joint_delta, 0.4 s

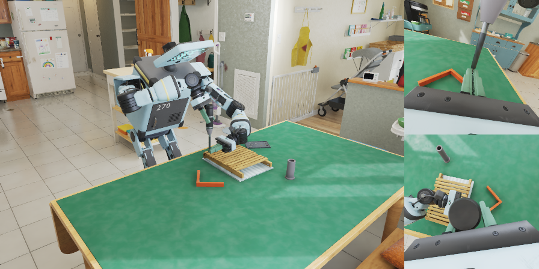R joints 124 30 -77 99 -104 84 -135, 591 -81 294, 46 20 -86, 40 -92 0, 36. L joints 90 17 -74 62 -33 49 -92, 590 -71 123, -4 -99 -15, -100 4 0, 2. Torso joints 385. Base. Camera 1716 -1017 804, -73 57 -37, 62 78 0

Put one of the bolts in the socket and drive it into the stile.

R516472482501459553662490 L500500500501500500500498 B500500500
